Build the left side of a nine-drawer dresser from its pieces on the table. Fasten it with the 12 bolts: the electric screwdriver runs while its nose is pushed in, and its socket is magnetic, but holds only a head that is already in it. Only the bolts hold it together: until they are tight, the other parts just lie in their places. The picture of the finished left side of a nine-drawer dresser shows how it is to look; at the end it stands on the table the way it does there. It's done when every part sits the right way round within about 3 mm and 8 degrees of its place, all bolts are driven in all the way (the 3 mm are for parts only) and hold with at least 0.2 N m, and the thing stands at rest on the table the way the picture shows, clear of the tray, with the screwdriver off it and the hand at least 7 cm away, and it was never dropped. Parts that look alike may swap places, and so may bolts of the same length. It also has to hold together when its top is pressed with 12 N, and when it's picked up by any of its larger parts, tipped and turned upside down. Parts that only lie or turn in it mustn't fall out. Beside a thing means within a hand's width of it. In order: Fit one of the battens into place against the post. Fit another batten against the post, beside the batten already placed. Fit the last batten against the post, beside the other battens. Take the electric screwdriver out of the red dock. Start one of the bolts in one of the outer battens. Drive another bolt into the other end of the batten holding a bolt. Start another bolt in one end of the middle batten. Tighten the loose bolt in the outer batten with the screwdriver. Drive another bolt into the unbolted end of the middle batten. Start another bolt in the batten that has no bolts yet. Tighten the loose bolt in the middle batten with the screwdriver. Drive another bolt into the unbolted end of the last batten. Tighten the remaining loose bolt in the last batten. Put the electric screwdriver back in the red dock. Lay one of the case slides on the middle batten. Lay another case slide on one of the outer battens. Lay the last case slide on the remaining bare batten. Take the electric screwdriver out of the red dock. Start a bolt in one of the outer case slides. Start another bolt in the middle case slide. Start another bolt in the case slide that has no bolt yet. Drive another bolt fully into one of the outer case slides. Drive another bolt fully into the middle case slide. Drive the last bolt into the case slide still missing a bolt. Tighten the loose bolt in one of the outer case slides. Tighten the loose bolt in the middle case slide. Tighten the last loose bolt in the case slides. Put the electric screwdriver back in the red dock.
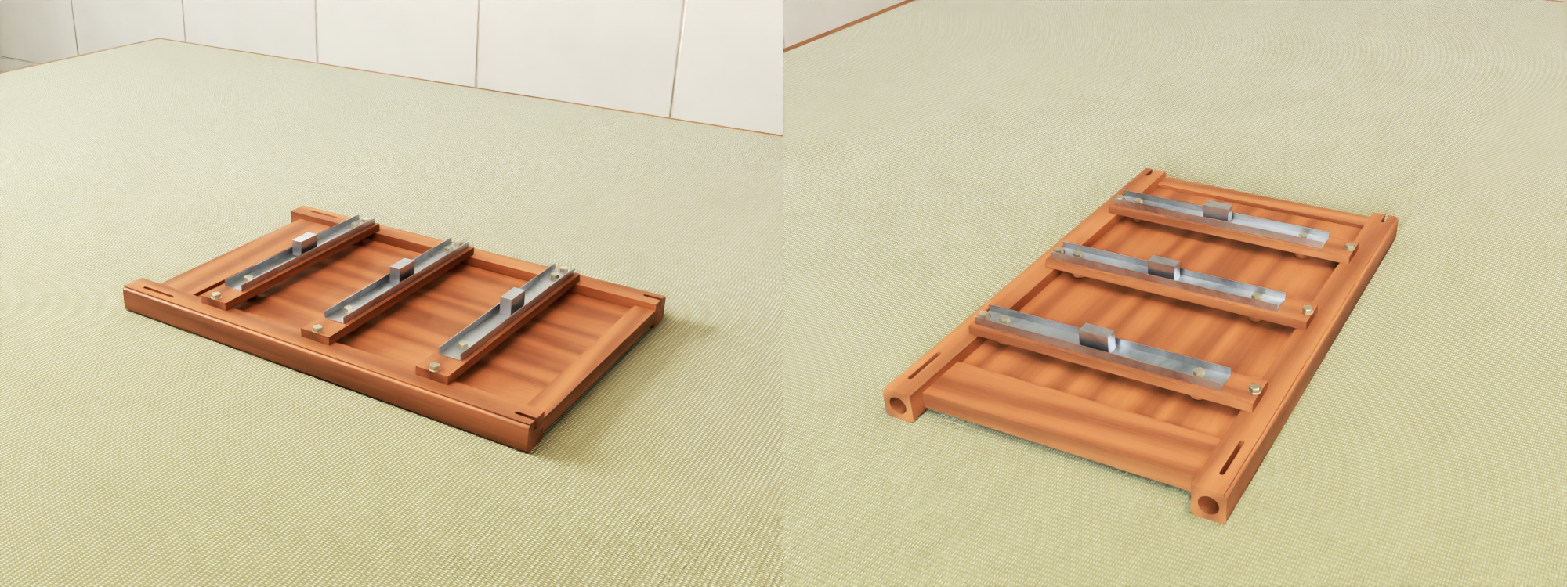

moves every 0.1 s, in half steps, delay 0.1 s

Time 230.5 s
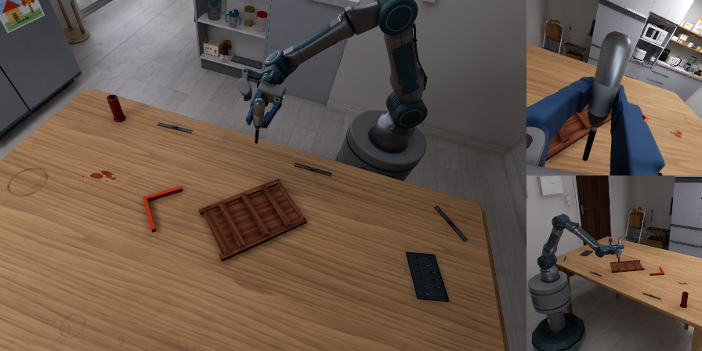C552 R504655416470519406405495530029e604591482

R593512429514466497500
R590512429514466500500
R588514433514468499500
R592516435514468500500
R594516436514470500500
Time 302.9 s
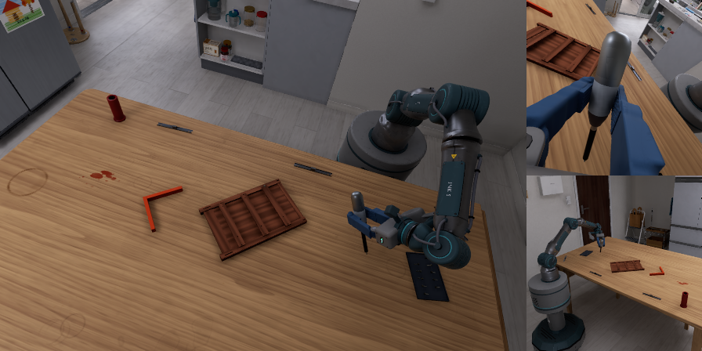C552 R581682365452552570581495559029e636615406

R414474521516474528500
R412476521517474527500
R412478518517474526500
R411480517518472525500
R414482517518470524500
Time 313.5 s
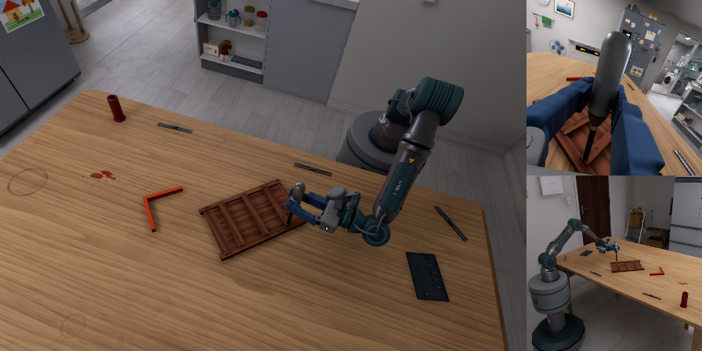C552 R534682376409500542542500591029e622616411

R501498502
hold
hold
R503498501
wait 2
R501498502
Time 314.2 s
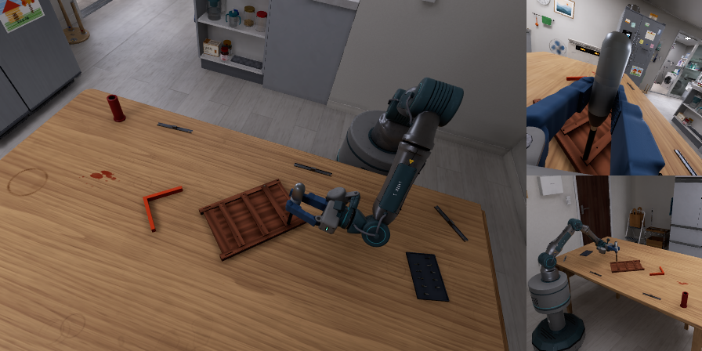C552 R534682375409500542542500591029e622616410

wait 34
R501500502
R501502502
R501504502
hold
R501502502
R501502502
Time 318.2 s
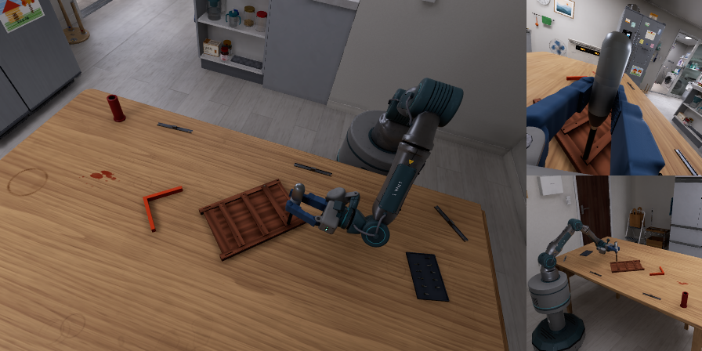C552 R534683376409500542542500591029e622617410

hold
R503502501
hold
R501502502
R501502502
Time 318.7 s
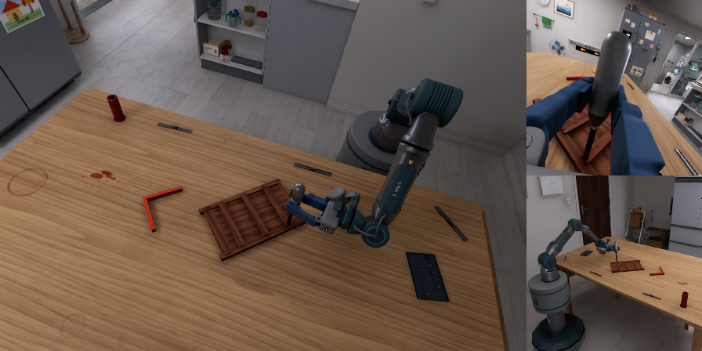C552 R534683376409499542542500591029e622617410

hold
R503502501
hold
R501502502
hold
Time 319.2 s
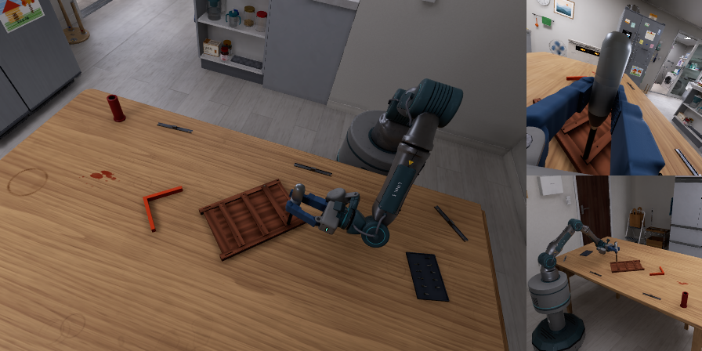C552 R534683376409499542542500591029e622617410

R501500502
R501498502
hold
hold
hold
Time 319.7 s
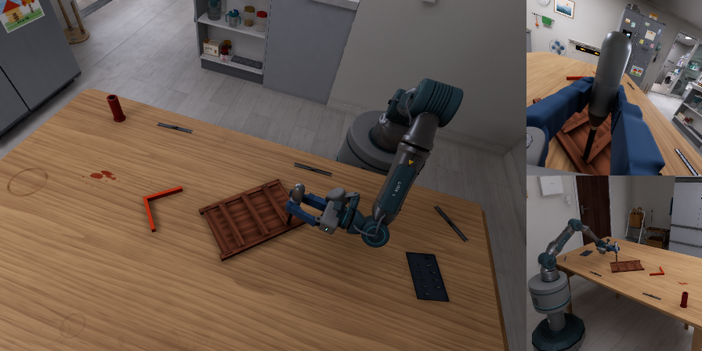C552 R534683376409500542542500591029e622617410

hold
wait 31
R501504502
R501506502
hold
hold
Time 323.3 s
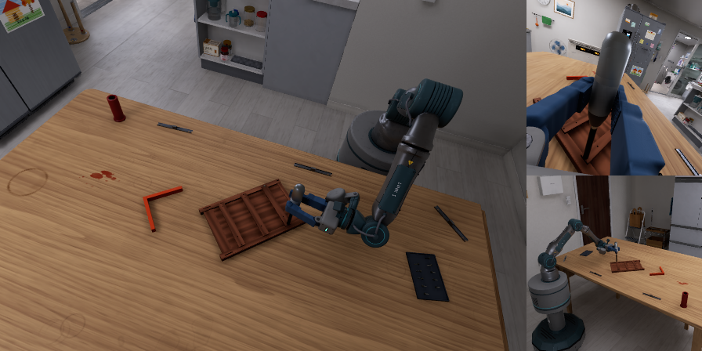C552 R534684376409500542542500591029e622617410

hold
hold
hold
hold
hold
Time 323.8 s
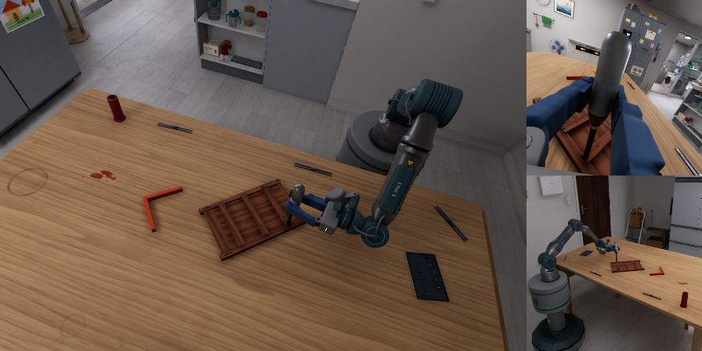C552 R534684376409500542542500591029e622617410

R501504502
hold
hold
hold
hold
